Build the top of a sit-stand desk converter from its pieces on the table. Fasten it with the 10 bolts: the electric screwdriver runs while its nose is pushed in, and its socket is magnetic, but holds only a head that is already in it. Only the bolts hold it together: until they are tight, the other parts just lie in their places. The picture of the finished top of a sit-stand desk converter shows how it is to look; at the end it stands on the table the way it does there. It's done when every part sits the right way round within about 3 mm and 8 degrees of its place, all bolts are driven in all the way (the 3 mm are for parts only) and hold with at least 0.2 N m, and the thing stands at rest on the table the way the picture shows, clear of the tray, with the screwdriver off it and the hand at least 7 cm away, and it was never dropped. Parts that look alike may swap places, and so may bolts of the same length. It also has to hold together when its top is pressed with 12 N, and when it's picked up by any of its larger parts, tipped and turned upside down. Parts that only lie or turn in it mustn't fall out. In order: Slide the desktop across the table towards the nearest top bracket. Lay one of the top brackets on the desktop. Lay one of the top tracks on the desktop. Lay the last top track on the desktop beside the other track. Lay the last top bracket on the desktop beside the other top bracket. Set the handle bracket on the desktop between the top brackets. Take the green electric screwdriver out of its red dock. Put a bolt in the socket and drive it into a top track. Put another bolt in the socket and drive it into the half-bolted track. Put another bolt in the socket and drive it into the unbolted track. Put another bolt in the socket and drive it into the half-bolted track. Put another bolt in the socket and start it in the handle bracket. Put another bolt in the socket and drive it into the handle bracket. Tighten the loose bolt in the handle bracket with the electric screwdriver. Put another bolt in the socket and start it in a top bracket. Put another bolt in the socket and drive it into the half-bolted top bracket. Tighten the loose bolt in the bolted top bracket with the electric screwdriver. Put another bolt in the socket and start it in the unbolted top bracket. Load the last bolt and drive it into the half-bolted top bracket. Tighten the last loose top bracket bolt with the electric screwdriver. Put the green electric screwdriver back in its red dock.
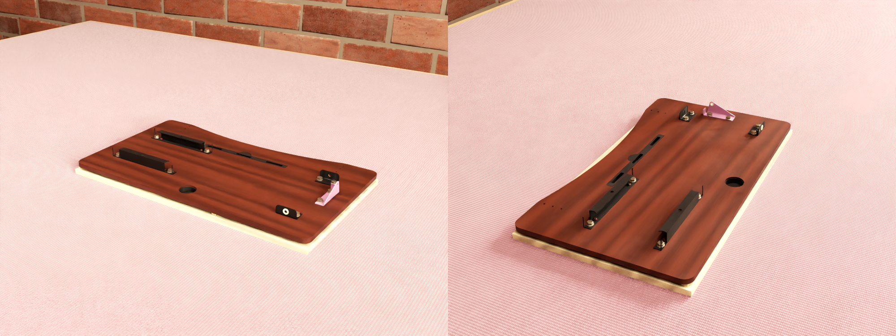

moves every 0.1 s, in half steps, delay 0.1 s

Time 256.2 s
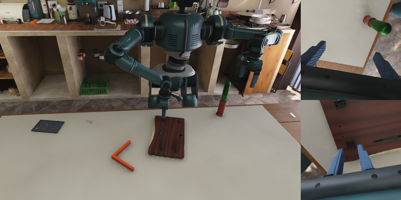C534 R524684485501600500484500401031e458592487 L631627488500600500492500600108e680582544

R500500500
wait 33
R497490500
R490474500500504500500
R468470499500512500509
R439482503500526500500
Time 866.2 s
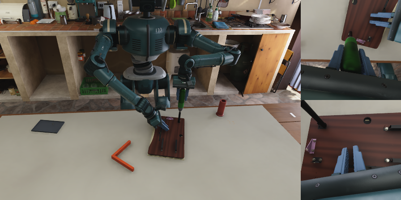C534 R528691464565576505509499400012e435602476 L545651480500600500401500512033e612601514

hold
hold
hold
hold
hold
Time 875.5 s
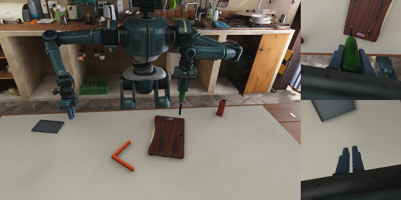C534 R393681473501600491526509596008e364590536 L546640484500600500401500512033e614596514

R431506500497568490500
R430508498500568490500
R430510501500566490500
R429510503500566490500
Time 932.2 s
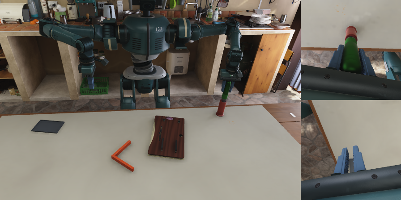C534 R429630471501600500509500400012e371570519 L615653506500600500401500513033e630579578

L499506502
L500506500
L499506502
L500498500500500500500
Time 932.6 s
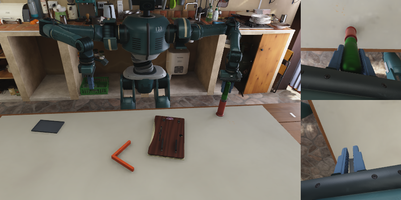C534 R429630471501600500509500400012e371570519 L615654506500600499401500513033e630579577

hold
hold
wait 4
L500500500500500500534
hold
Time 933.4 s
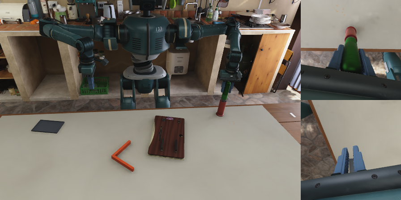C534 R429630471501600500509500400012e371570519 L615654506500600499401500513033e630579578

hold
hold
hold
hold
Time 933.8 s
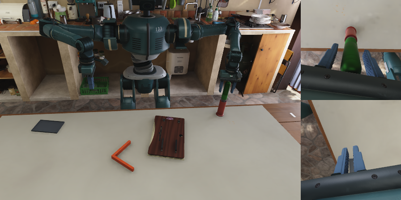C534 R429630471501600500509500400012e371570519 L615654506500600499401500513061e630579578

L499498502
L499484502
L497468500
L498450499
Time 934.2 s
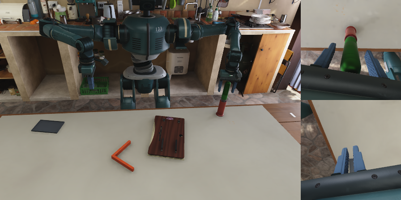C534 R429630471501600500509500400012e371570519 L615652507500600499401500513067e629579578

L498438499
L500430500
L497428500
L482434497
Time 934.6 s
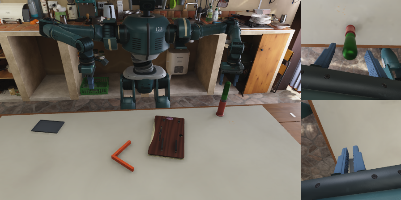C534 R429630471501600500509500400012e371570519 L615638506500600499401500512067e629578580

L461444496
L443464493
L439482493
L451494492
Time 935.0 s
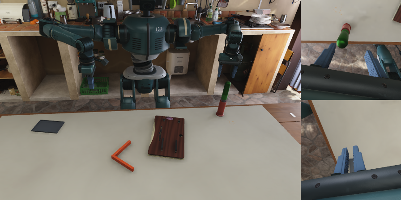C534 R429630471501600500509500400012e371570519 L606628506500600499401500513067e630580576

L469496495
L487498498
hold
hold
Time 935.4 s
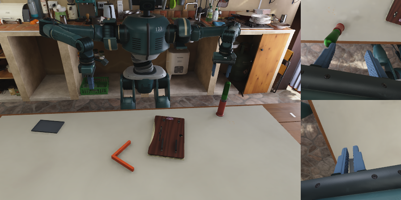C534 R429630471501600500509500400012e371570519 L600627505500600499401500513067e630581573

hold
L500500500
hold
hold
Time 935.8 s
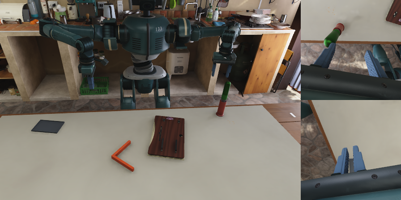C534 R429630471501600500509500400012e371570519 L600628505500600499401500512067e630581573

hold
hold
hold
hold
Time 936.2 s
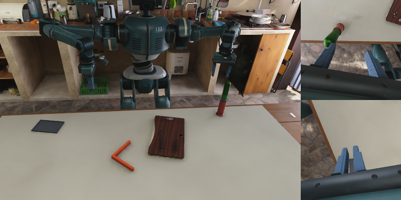C534 R429630471501600500509500400012e371570519 L600627505500600499401500512067e630581573

done
